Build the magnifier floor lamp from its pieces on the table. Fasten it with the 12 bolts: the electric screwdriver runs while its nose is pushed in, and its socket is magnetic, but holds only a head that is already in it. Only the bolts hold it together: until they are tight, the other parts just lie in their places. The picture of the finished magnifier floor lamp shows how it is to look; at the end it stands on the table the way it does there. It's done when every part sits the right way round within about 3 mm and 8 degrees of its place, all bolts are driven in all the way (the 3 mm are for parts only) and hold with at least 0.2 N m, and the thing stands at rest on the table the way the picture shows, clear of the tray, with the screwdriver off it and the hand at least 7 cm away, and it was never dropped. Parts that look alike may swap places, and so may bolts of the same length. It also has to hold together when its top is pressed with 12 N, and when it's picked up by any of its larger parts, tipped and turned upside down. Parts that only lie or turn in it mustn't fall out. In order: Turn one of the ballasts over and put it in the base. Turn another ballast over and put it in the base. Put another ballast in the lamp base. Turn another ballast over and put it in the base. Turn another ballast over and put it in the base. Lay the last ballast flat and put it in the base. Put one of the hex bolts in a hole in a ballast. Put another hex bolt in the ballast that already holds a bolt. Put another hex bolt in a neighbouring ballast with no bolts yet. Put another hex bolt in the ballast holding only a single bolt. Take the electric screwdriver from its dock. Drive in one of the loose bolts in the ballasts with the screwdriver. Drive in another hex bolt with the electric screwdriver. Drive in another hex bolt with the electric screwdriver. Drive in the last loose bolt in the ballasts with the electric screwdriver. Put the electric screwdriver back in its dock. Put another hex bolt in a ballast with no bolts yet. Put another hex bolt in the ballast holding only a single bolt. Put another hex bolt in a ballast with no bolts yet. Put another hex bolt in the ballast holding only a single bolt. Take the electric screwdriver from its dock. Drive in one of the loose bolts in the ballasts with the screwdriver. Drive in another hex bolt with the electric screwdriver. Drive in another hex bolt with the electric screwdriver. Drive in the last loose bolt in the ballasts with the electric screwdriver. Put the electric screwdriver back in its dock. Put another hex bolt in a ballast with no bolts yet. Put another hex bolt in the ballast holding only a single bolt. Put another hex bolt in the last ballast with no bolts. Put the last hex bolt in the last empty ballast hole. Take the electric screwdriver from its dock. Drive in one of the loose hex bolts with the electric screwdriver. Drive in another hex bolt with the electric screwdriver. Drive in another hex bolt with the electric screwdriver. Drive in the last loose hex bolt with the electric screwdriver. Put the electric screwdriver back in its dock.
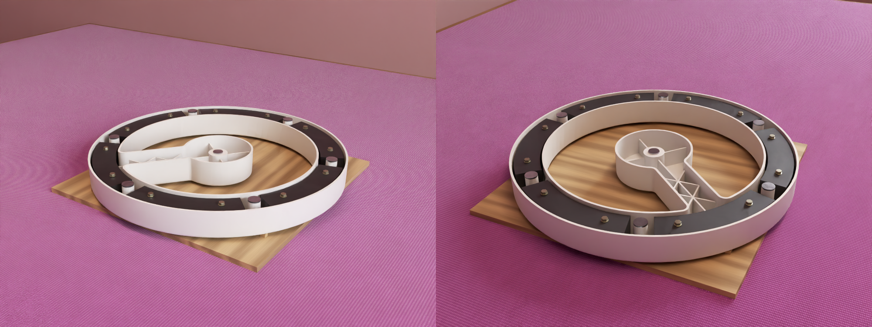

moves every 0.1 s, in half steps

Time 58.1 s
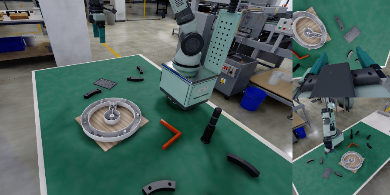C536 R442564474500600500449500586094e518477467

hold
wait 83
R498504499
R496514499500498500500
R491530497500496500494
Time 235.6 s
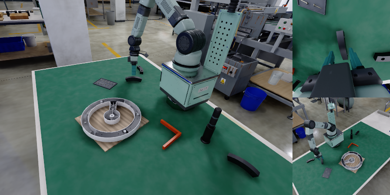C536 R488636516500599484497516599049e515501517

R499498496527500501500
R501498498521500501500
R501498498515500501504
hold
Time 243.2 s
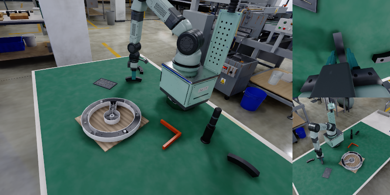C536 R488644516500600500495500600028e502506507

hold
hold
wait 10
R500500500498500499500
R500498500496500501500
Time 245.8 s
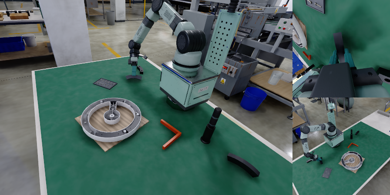C536 R488643521503580440496560580023e529528543

R500506506475500499500
R501506503484500498500
R499504502492500499500
hold
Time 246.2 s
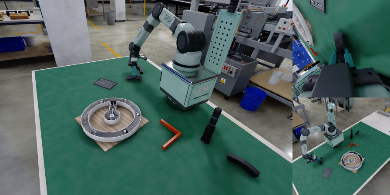C536 R488644522503572430497570571023e531536546

R500500500498500499525
hold
hold
hold
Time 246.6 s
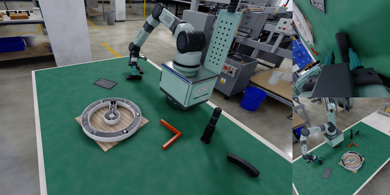C536 R488644522503571430497570571048e531536546

R500500500
hold
hold
hold
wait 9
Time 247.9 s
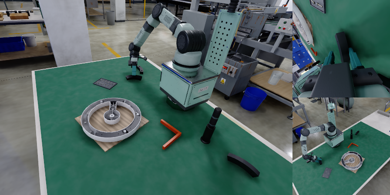C536 R488644522503571430497570571048e530537546

R499496508
R499488532
R497480550502500501500
R497476544508500501500
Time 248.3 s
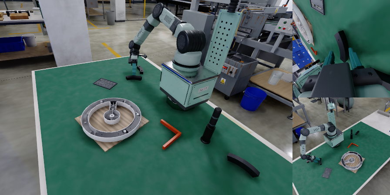C536 R488642529503572430497570572048e531536546

R498474529515500501500
R500478513521500501500
R501484498525500501500
R501492492529500502500
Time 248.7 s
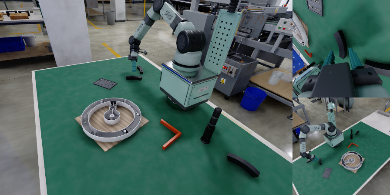C536 R488637531503582443496557582048e531526543

R502498490533500501500
R500500487535500502500
R498500487536500500504
R500502487536500500500
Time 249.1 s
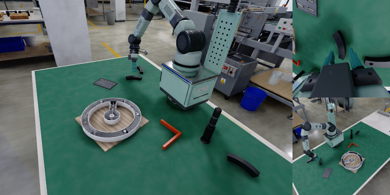C536 R488638528502594466496534594051e526514535

R502502488535500502500
R502502490533500501497
R502502490532500501500
R500502489529500502500
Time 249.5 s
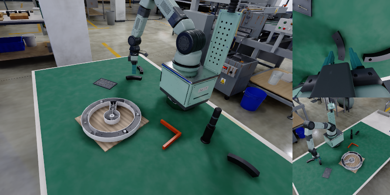C536 R488638526500599489495511599049e517505522

R501500492523500502500
R499500496517500500500
R501500498511500500500
hold
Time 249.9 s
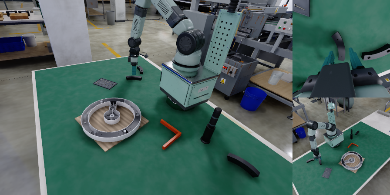C536 R488638525500600500495500600049e509502512

R500500500500500500504
hold
hold
R500500500500500500497
hold
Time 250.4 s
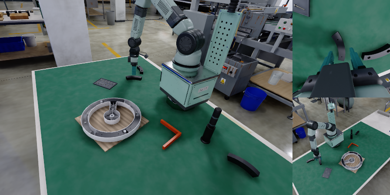C536 R488638525500600500496500600053e509502512

hold
hold
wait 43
R501504498500500500503
R501508498
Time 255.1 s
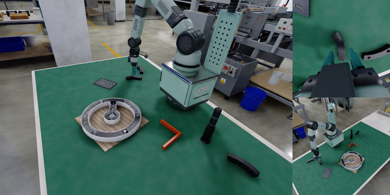C536 R488638525500600500496500600052e509502512

R502518501500500500494
R502528501
R502532501500500500491
R500528500
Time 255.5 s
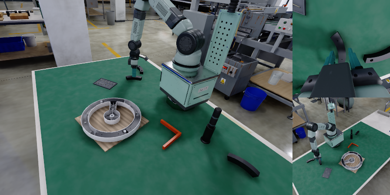C536 R488643525500600500496500600044e507506513

R500520500
R500512500
R500506500
R500502500
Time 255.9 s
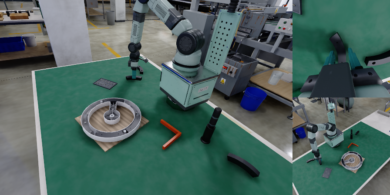C536 R488647525500600500496500600044e505509514

hold
R500500500500500500460
R500500500500500500460
R500500500500500500460
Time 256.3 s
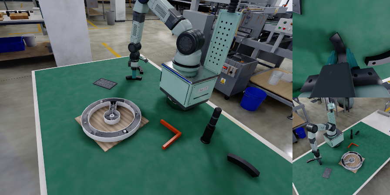C536 R488647525500600500496500600028e505509514

hold
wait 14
R500496500
R499490497501498498500
R492480487500496500500
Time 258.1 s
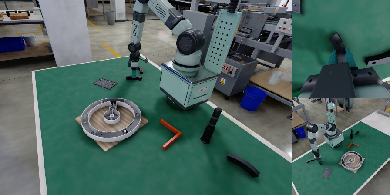C536 R488646524500600500495500600028e505508513

R486472474500492500500
R475464457500486500500
R469464440500482500500
R461466426500478500500
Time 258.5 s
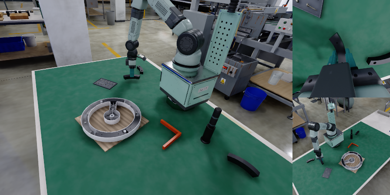C536 R483640516500600500486500599028e504503505

R456472420500476500500
R455476413500474500500
R455478412500472500500
R457480412498472499500
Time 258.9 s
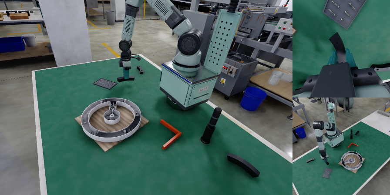C536 R474635498500600501467499594028e499499491

R457482414498474499500
R455484413499474502500
R452486408499472502500
R454488411500472500500
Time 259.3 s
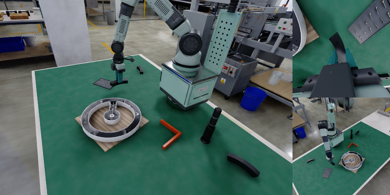C536 R465632479500600500449500586028e496498479

R453490413500474500500
R454492411500474500500
R455494412500474500500
R456496410499472502500
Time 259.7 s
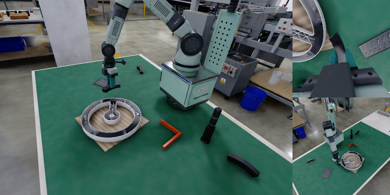C536 R455631460500600501433500574028e492500468

R455498412499472502500
R455502412500474500500
R454504409498472499500
R455506412497474501500
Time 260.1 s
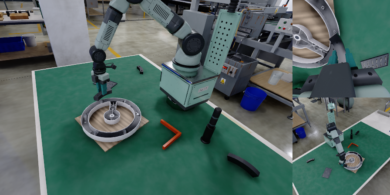C536 R445632441500600500419500559028e488506458

R456506416499474502500
R460508424500478500500
R467510439500482500500
R479508458500488500500
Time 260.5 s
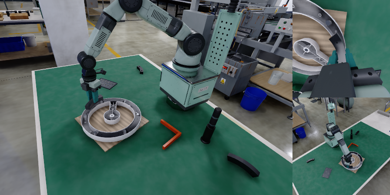C536 R436634425500600500411500545028e484515450

R487502472499492502500
R491498488499496502500
R498498495
hold
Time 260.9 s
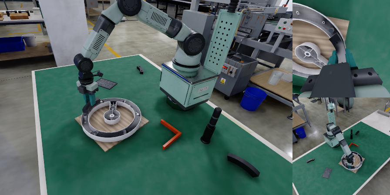C536 R435635421499600500409499541028e484517448

hold
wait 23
R500500500498502499500
R501502498
R501506498
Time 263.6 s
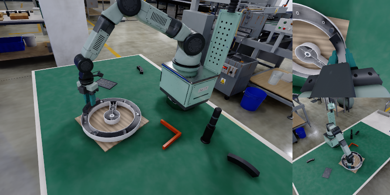C536 R435635421500600499409500542028e483517449

R500508500
R499508502
R500508500
R500508500
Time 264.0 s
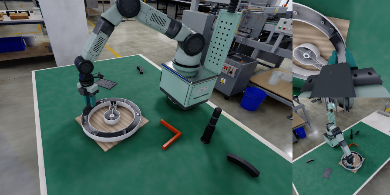C536 R435638421500600499409500542028e483519448

R500508500
R500508500
R500508500
R498504499
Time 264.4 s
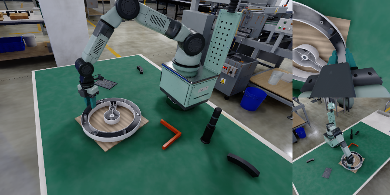C536 R435640421500600499409500542028e482520448

R498502499
hold
hold
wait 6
R500500500500500500514
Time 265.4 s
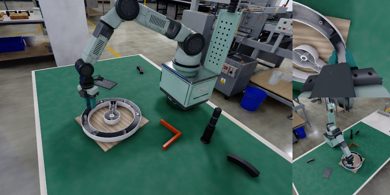C536 R435641421500600499409500542028e482521448

hold
hold
hold
R502500501
hold
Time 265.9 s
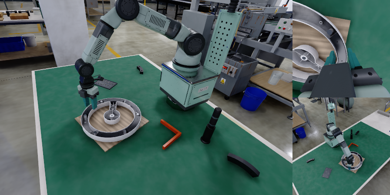C536 R435641421500600499409500542042e482521448

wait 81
R500498500
R499492502
R504486508
R511480523500498500500
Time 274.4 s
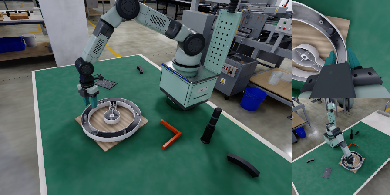C536 R435639422500600499409500542042e482520448

R519476541500494500500e510468538
R527474561500492500500
R535476574500490500504
R542480585500488500500
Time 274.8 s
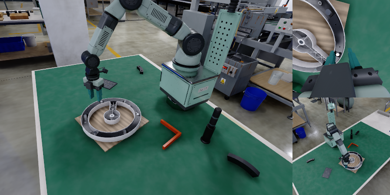C536 R441634434499600499407500537042e485511458

R545484588501486498500
R544484595501486498500
R543486592500488500500
R544488595500488500500
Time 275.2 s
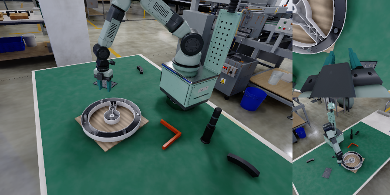C536 R450631453500600499404500528046e490503470

R545490593500488500500
R545492593501488498500
R546492595501486498500
R544494595500486500500
